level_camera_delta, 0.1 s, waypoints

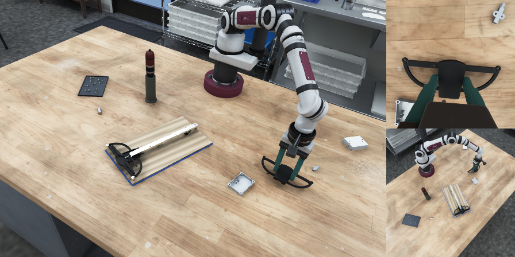R 329 651 574, 0 100 -1, 80 -1 -60, 43. Camera 1448, 5 66 75, 100 -8 0

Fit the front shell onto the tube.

R485481500501512500490
